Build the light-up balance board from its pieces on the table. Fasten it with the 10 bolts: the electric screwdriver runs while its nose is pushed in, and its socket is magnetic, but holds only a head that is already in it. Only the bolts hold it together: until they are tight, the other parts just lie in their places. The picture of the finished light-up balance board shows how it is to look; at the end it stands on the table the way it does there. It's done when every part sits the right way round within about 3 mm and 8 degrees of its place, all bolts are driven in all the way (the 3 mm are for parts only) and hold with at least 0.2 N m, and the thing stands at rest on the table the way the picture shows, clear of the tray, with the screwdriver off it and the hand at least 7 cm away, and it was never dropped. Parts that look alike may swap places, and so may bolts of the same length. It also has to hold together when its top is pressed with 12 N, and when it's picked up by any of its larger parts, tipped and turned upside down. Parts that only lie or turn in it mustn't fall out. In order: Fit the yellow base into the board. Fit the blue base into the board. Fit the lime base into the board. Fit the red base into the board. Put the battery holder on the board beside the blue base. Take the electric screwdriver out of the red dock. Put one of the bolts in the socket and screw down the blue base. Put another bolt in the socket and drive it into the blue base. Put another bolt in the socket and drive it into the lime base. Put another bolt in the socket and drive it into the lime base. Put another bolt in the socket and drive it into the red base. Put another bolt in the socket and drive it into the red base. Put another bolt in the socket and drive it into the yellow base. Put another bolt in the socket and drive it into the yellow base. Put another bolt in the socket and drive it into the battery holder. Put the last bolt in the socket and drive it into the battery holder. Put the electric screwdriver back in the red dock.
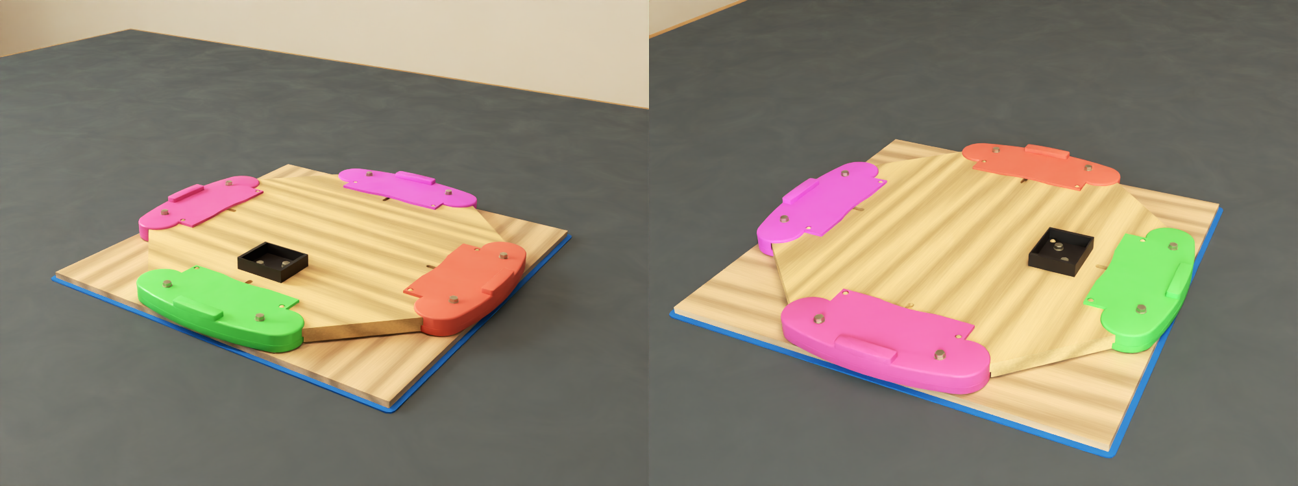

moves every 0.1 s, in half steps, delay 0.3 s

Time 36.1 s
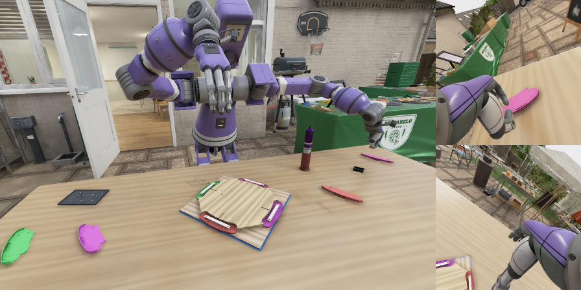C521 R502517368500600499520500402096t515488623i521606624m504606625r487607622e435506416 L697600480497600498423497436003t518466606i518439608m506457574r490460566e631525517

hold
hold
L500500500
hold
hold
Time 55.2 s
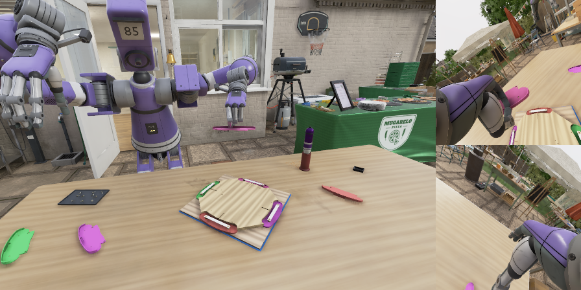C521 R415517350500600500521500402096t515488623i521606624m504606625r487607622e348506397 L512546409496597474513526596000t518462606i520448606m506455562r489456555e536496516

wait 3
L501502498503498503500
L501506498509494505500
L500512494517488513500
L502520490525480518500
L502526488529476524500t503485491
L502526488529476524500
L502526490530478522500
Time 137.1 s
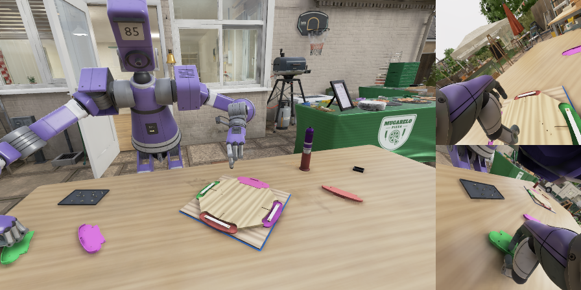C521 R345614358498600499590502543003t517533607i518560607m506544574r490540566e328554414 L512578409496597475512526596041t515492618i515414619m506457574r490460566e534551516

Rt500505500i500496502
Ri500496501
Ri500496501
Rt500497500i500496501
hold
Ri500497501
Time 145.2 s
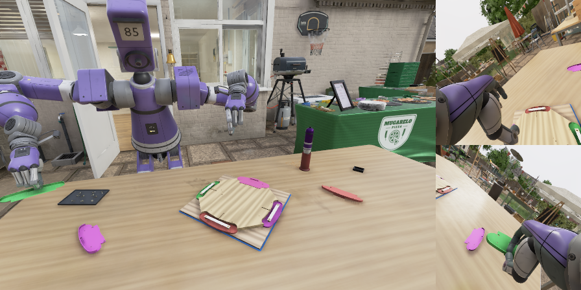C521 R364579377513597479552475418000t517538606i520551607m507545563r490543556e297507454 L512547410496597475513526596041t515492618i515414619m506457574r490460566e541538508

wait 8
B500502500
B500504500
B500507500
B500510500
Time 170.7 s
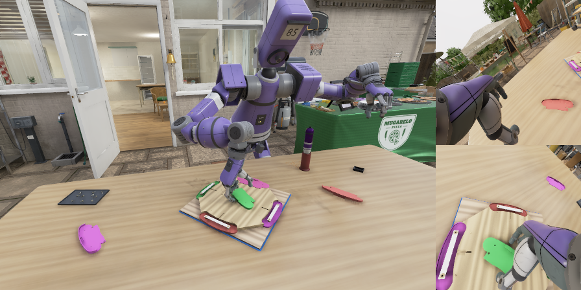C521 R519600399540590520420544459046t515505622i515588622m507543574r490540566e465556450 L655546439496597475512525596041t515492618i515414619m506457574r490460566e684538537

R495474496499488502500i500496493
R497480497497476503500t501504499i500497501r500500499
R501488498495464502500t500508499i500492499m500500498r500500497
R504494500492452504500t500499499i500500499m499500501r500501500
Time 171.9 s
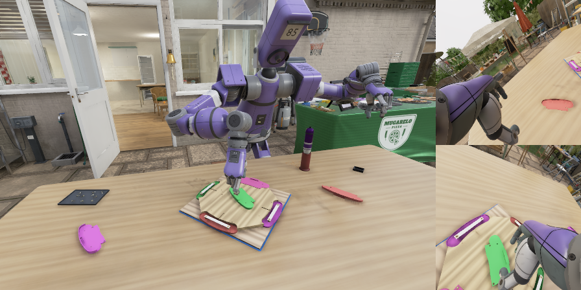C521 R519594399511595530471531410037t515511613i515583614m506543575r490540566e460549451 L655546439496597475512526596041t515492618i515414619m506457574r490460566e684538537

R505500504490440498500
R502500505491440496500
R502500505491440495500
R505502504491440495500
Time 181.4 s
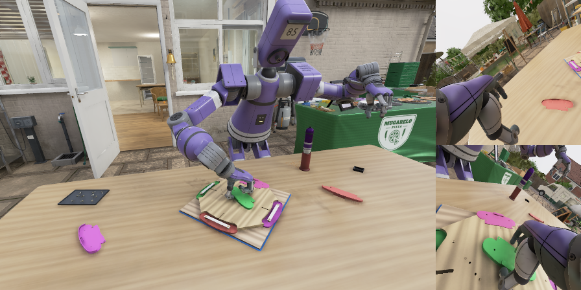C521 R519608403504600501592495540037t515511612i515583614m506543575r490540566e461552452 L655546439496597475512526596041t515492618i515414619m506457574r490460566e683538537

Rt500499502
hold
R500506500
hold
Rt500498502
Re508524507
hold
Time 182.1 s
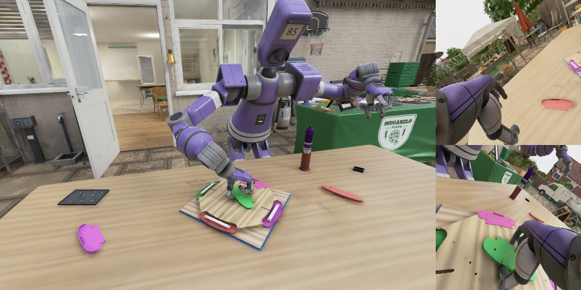C521 R519608403504600501592496539036t515512613i515583614m506543575r490540566e461552452 L655546439496597475512526596041t515492618i515414619m506457574r490460566e683538537

hold
hold
Rt500497501
hold
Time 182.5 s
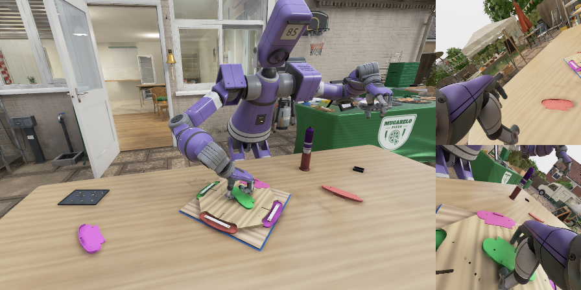C521 R519608403504600501592496539037t515511613i515583614m506543575r490540566e462555453 L655546439496597475512526596041t515492618i515414619m506457574r490460566e683538537

Rt500501498i500499499
R499504502t500505499i500494499m500500499r500500499
Rt500511499i501488498m501500497r500500497
Rt501515498i502485497
Rt501514497i502487496m500500497r500500497
Rm500500497r500500497
Rm500500497
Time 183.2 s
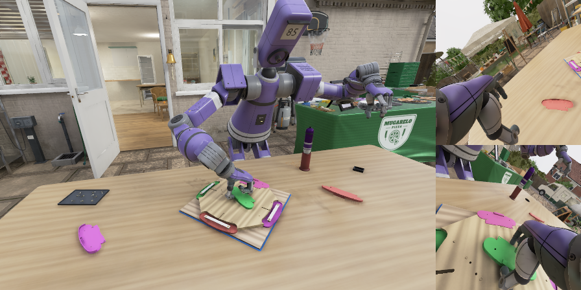C521 R519608403504600501592496539029t515516612i515577613m506544573r490540564e462555453 L655546439496597475512525596041t515492618i515414619m506457574r490460566e683538537

R500502500t501511498m500500497r500501497
Ri502487495m500500497r500501497
Rm500500497
R500502500m500500497r500501497
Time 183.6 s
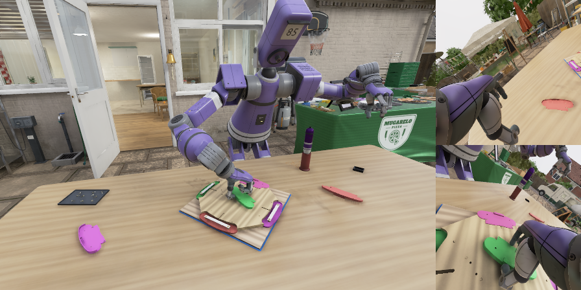C521 R519609403504600502592495540028t515517611i516577613m506544569r490540560e462555453 L655546439496597475513526596041t515492618i515414619m506457574r490460566e683538537

Rm500500497
R500502500r500501498
Rm500501498r500501499
R500504500
Rm500501499r500501500
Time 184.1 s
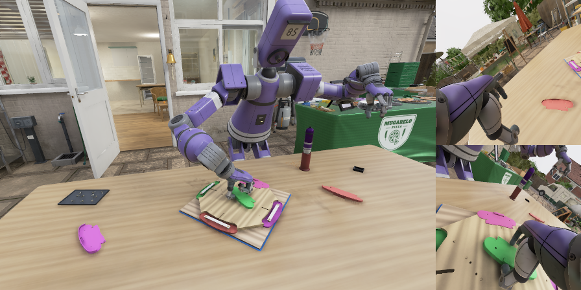C521 R519609403504600502592495540029t515517611i516577613m506544564r490542556e462555453 L655546439496597475512526596041t515492618i515414619m506457574r490460566e683538537

R500502500
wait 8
Re525554514
hold
hold
hold
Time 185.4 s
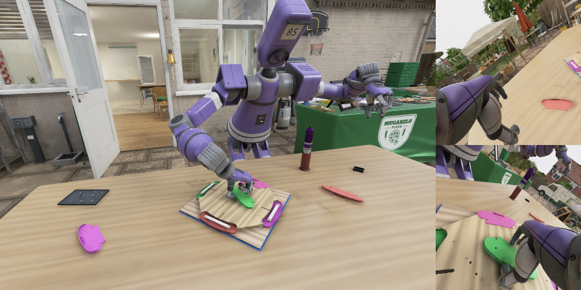C521 R519608403504600501592495540029t516517611i516577613m506545563r490543556e463559454 L655546439496597475513526596041t515492618i515414619m506457574r490460566e684538537

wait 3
R500498500
R498496499
R498490499500502500500i502487495
R497484501500506500500
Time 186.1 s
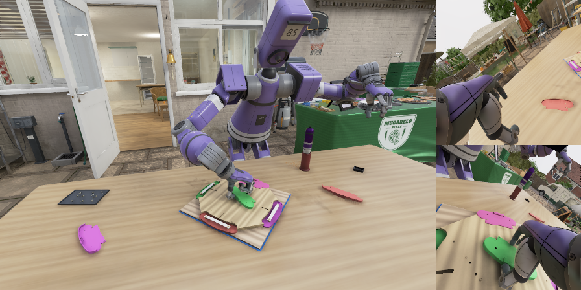C521 R519609403504600502592495540029t516517611i516577612m506545563r490543556e465562455 L655546439496597475512526596041t515492618i515414619m506457574r490460566e684538537

R495486502499512497500
R490492505500520496500
R485496505500526494500
R483498506500530494500
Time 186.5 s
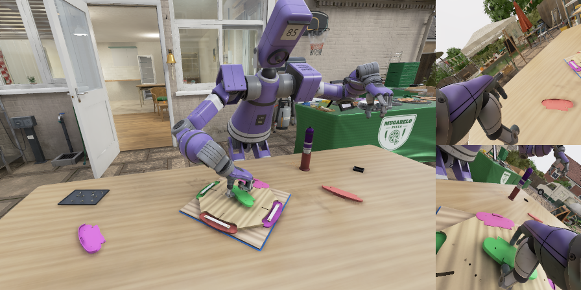C521 R519606404505600501593495536029t516517611i516577612m506545563r490543556e463561456 L655546439496597475512525596041t515492618i515414619m506457574r490460566e684538537

R480500507500532494500
R480500507500534494500
R480500507500534494500
R480502507500532494500
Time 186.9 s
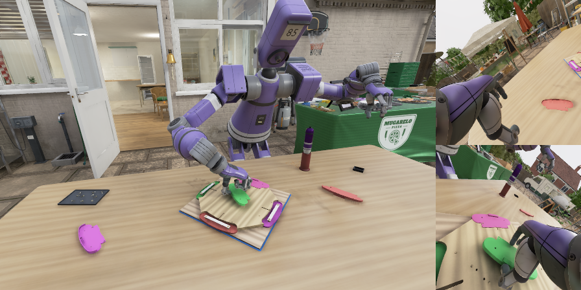C521 R515606405509600500598491516029t516517611i516577612m506545563r490543556e457559463 L655546439496597475513526596041t515492618i515414619m506457574r490460566e684538537

R483502506498530493500
R483500506498530495500
R482500508500532496500
R481500510500534494500
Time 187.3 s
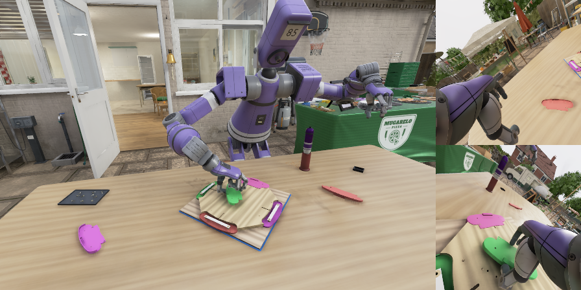C521 R512606406513599497599487493029t516517611i516577612m506545563r490543556e450556472 L655546439496597475513526596041t515492618i515414619m506457574r490460566e684538537

R481502510500534494500
R482502508500532494500
R482500508500532494500e477452528
R482500508498532493500
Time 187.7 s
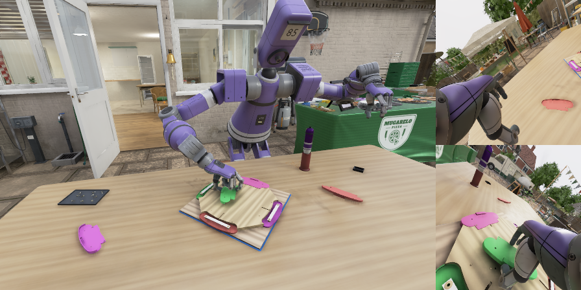C521 R508606408515599494595483473029t516517611i516577612m506545563r490543556e446551478 L655546439496597475513526596041t515492618i515414619m506457574r490460566e684538537

R485500507500528496500
R487502506500522496500
R493500502499514497500e495486509
R497500501
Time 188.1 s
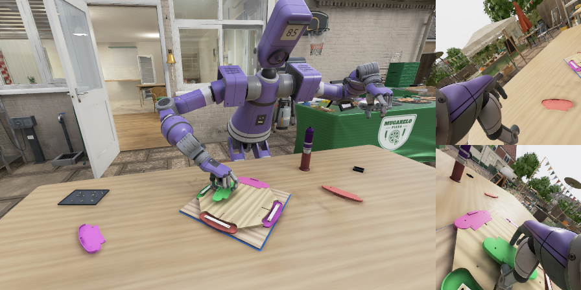C521 R505606409518598489584479450029t516517611i516577612m506545563r490543556e440540485 L655546439496597475513526596041t515492618i515414619m506457574r490460566e684538537

hold
R498500499
hold
hold
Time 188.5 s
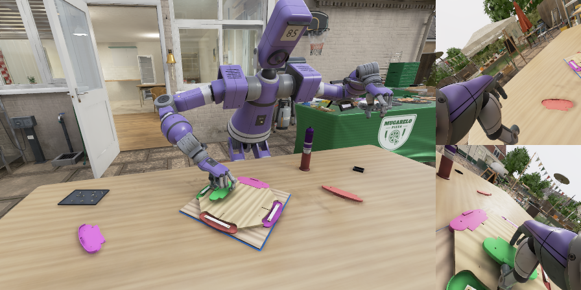C521 R504606409519597487581478445029t516517611i516577612m506545563r490543556e440538486 L655546439496597475512526596041t515492618i515414619m506457574r490460566e684538537

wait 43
R499500502
R493500508
R484500515
R474500522
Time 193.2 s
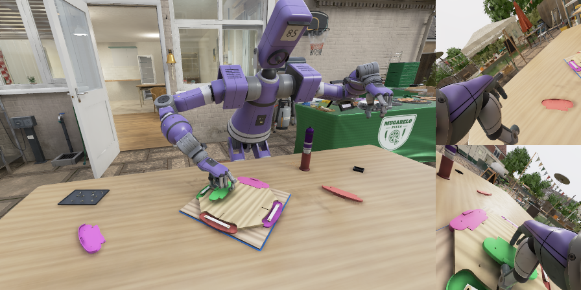C521 R504606409518597488581478445029t516517611i516577612m506545563r490543556e440539486 L655546439496597475512525596041t515492618i515414619m506457574r490460566e684538537

R471498526503500499500
R469498525e503514542
R469500525
R469502525
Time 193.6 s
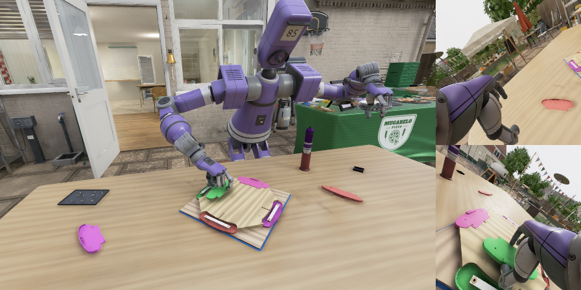C521 R500606413519597488581478445029t516517611i516577612m506545563r490543556e440543494 L655546439496597475513526596041t515492618i515414619m506457574r490460566e684538537

R469502527
R472502524501500498500
R480506520
R490510509
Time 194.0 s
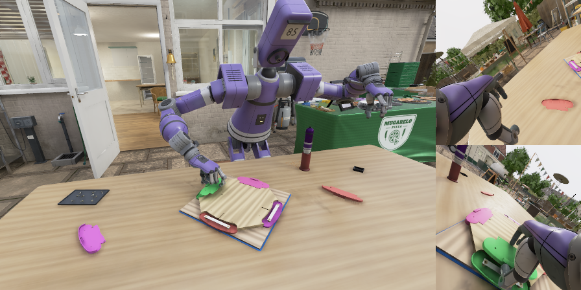C521 R494606417519597489581478445029t516517611i516577612m506545563r490543556e441545501 L655546439496597475513525596041t515492618i515414619m506457574r490460566e683538537

R497512501
R501512498
R501510498
R500506500
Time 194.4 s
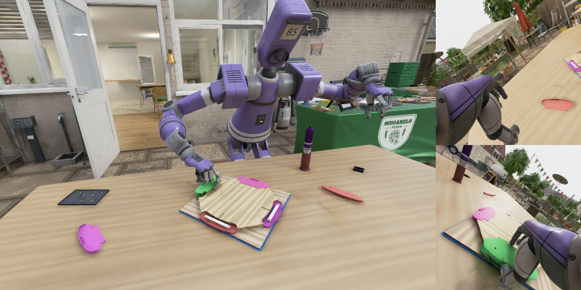C521 R490607421520597489580477445029t516517611i516577612m506545563r490543556e442548506 L655546439496597475512526596041t515492618i515414619m506457574r490460566e683538537

hold
hold
hold
hold
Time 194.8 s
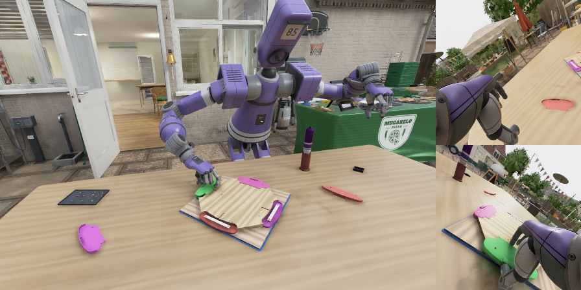C521 R490609421520597489580477445029t516517611i516577612m506545563r490543556e442548506 L655546439496597475512525596041t515492618i515414619m506457574r490460566e683538537

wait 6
R502502501
R502504501
R500506500
R501506498
R503506499
R503504499
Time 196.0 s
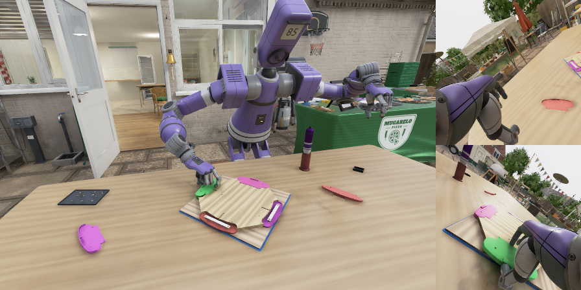C521 R490610421520597489580477445029t516517611i516577612m506545563r490543556e442549506 L655546439496597475512525596041t515492618i515414619m506457574r490460566e683538537

R503504499
hold
hold
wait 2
Re514534509
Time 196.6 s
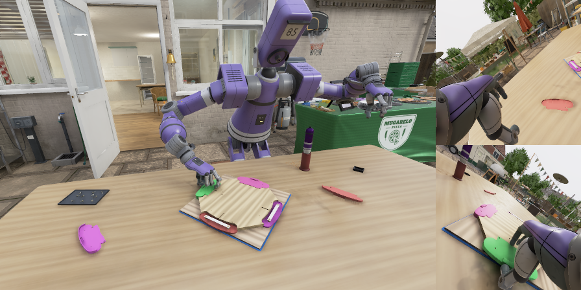C521 R490610421520597489580477445030t516516611i516577611m506545563r490543556e442549505 L655546439496597475513526596041t515492618i515414619m506457574r490460566e683538537

hold
hold
hold
hold
hold
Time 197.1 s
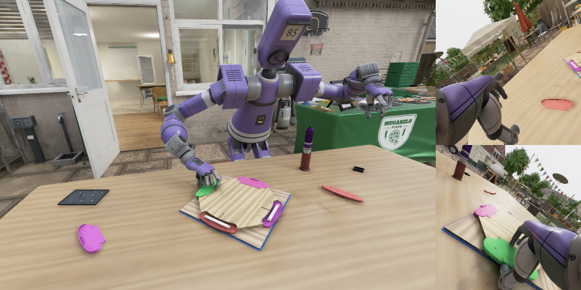C521 R490610421520597489580477445030t516516611i516577611m506545563r490543556e444553507 L655546439496597475512526596041t515492618i515414619m506457574r490460566e684538537

Rt500506499i501494498
R501502498t500500501i500500501
R500498500t500499502i500501502
R500496500
R500494500
R497494501t499499503i500502503
R497492501499500502500t499498506i500503506
R497490501t500498505i500503505m500500501
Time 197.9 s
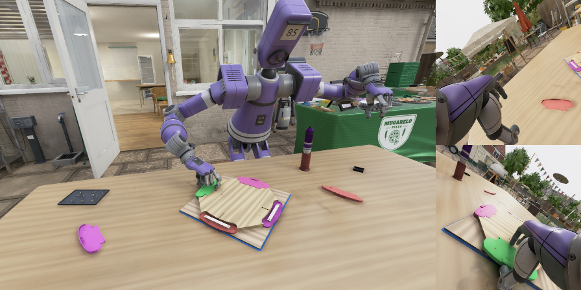C521 R490610421520597489580477445032t516514612i516578613m506545563r490543556e444553507 L655546439496597475512525596041t515492618i515414619m506457574r490460566e684538537

R495488502502500505500t500498502i499504502m500499505r500498504
R489486507508500514500t500497500i499503500m500498507r500497506
R484488509510500519500i499503500m500498508r500497507
R483494511510500519500t500497500i500502500m500500506r500499506
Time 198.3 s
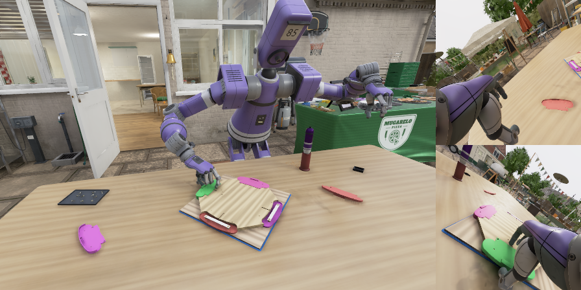C521 R490608421519598489581478445036t515512618i516581619m506545563r490543556e443552507 L655546439496597475512525596041t515492618i515414619m506457574r490460566e684538537

R486500508506500513500i500502500m500501504
R494504504t500499500
Rr500500501
R500502500502500501500m500500501
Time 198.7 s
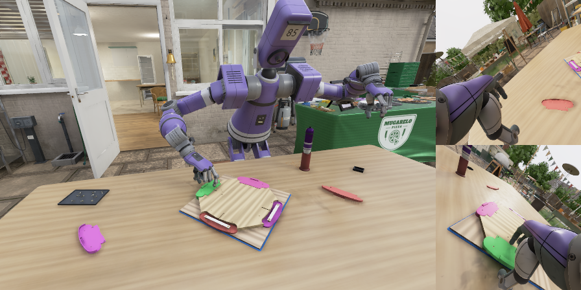C521 R486606423507600495582491444040t515509618i515585619m506543572r490540564e441546506 L655546439496597475512526596041t515492618i515414619m506457574r490460566e684538537

hold
hold
hold
hold
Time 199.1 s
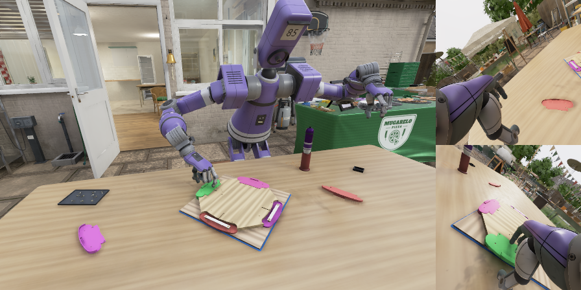C521 R486607423506600495582493444041t515508618i515586619m506544574r490540566e441546506 L655546439496597475512525596041t515492618i515414619m506457574r490460566e684538537

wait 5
R500502500
R500506500
R500508500
R500508500
hold
R500504500
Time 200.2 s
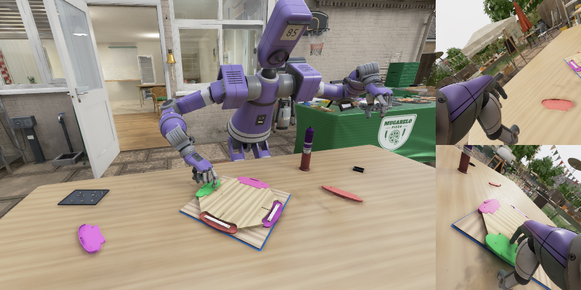C521 R486607423506600496582493444041t515508618i515585618m506544574r490540566e441546505 L655546439496597475512525596041t515492618i515414619m506457574r490460566e684538537

Ri500501501
hold
hold
hold
hold
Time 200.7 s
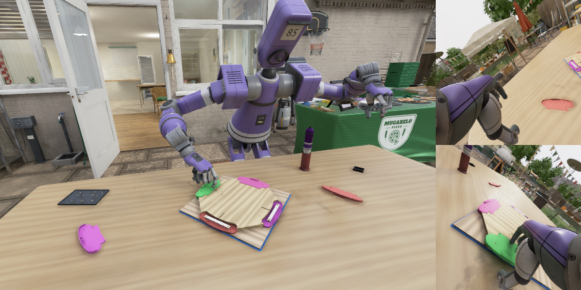C521 R486607423506600495582492444041t515508618i515585618m506544574r490540566e441546505 L655546439496597475512526596041t515492618i515414619m506457574r490460566e684538537

Ri500502501e510524508
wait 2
Ri499502501
hold
Ri499503501
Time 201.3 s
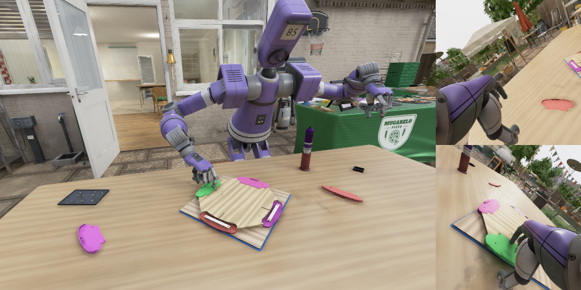C521 R486607423506600495582492444041t515508618i515585619m506544574r490540566e442549506 L655546439496597475512526596041t515492618i515414619m506457574r490460566e684538537

R499506497
R501506498
R503506499
R503506503
R500506506
R496506505i501503500
R495506502
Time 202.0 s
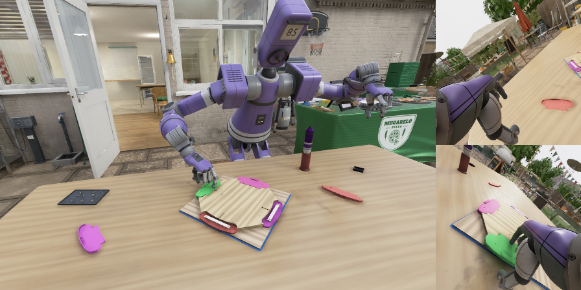C521 R486607423506600495582492444041t515508618i515585619m506544574r490540566e442549506 L655546439496597475512526596041t515492618i515414619m506457574r490460566e684538537

R494506498
R498506495
R500506494i500499500
R502506494i500499500
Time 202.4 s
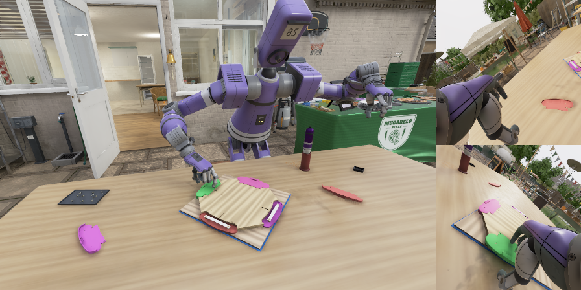C521 R485607424506600495582492444043t515508618i515588619m506544574r490540566e443550507 L655546439496597475512526596041t515492618i515414619m506457574r490460566e684538537

R503506497
R504506501i499500501
R503506503i499500501
hold
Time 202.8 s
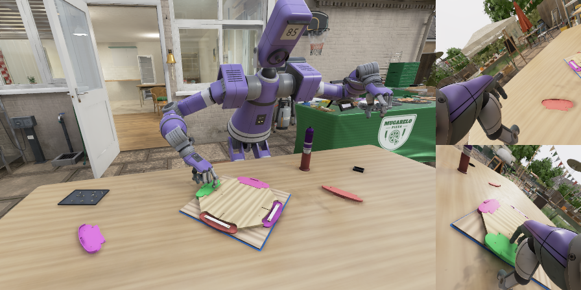C521 R486607423506600495583492444042t515508618i516586618m506544574r490540566e442550506 L655546439496597475512526596041t515492618i515414619m506457574r490460566e684538537

R501506503
hold
hold
hold
Ri501502501
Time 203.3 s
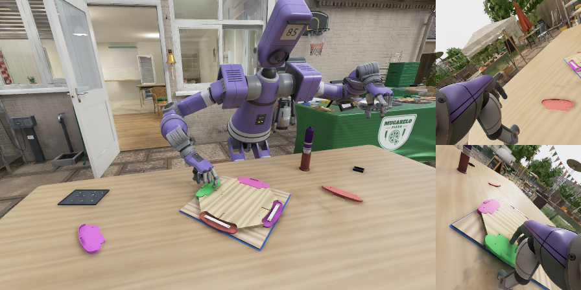C521 R486607423506600495582492444041t515508618i514585618m506544574r490540566e442550506 L655546439496597475512526596041t515492618i515414619m506457574r490460566e684538537

hold
hold
hold
hold
hold
Ri501502501
hold
hold
hold
hold
hold
hold
hold
hold
hold
hold
hold
hold
hold
Ri500502500
hold
hold
hold
Ri500501501
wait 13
Ri500501501
hold
hold
hold
hold
hold
hold
Ri500501500
hold
hold
hold
hold
hold
hold
hold
hold
hold
hold
Ri501500501
hold
hold
hold
hold
hold
hold
hold
hold
Ri500500501
hold
hold
hold
hold
hold
Ri500501500
hold
hold
hold
hold
hold
hold
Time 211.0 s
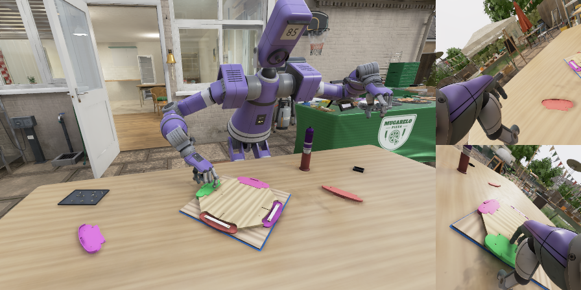C521 R486607423506600495582492444042t515508618i515586619m506544574r490540566e442550506 L655546439496597475512526596041t515492618i515414619m506457574r490460566e684538537

hold
hold
Ri500500501
hold
hold
hold
hold
hold
hold
hold
hold
hold
hold
hold
Ri501501501
hold
hold
hold
hold
hold
Ri500501500
hold
hold
hold
hold
Ri500500501
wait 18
Ri500501500
hold
hold
hold
hold
hold
hold
Ri501500501
hold
hold
hold
Ri500500501
hold
hold
hold
hold
hold
hold
Rt500502497i500497496
R500500500t500503500i500497500
R500492500t500509499i501491499m500500498r500501498
R503482499500500500500t501514498i502486498m500500497r500500497
R508482496498500499500t501516496i502484496m500500497
R515492493497500497500m500500497r500500497
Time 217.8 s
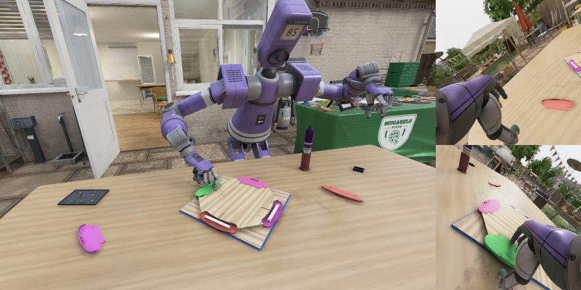C521 R486607423506600496582493444038t515510616i515583617m506544574r490540566e442549506 L655546439496597475512525596041t515492618i515414619m506457574r490460566e684538537

R521502489496498494500t500505498i500497498m500500497r500500497
R516510491t500499498i500502498m500500497
R508514496t500492495i499509495m500500505r500500505
R503510499t499486498i498513498
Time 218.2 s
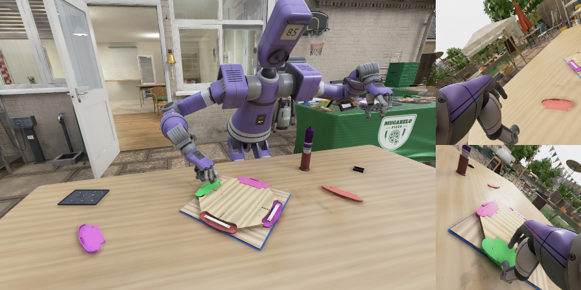C521 R488604422507600495582491444015t516526613i517567614m506544571r490540562e442549506 L655546439496597475512526596041t515492618i515414619m506457574r490460566e684538537

R502506501t498486502i498513502m500500505
Ri499508504
hold
hold
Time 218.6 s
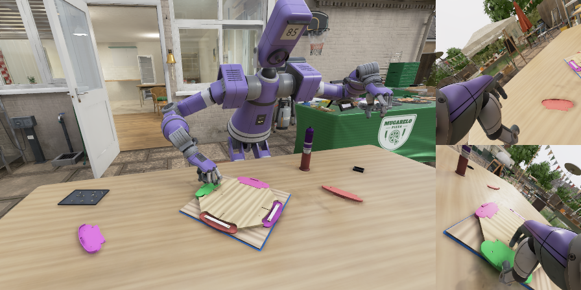C521 R490607421509599493583489445028t516517610i516577611m506544574r490540565e442550504 L655546439496597475512525596041t515492618i515414619m506457574r490460566e684538537

hold
Rt501500500
hold
hold
hold
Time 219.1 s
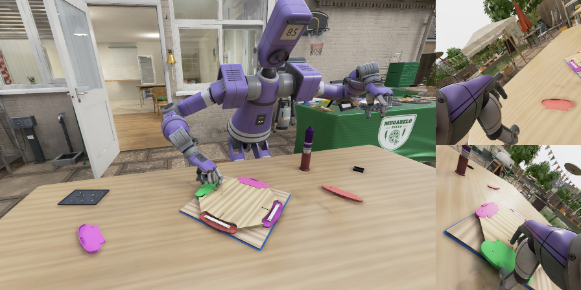C521 R490607421509599493583489445037t515511613i515583614m506544574r490540566e442550504 L655546439496597475512525596041t515492618i515414619m506457574r490460566e684538537

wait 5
R500504500499500497500
R500508500
R500512500
R500512500
R500510500
R501506498
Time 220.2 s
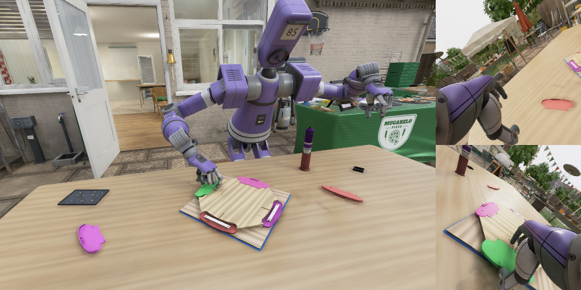C521 R490608421510599493582488445037t515511613i515583614m506544574r490540566e443551505 L655546439496597475512526596041t515492618i515414619m506457574r490460566e684538537

R500506500
R500506500
R500506500500500500500
Ri500501501
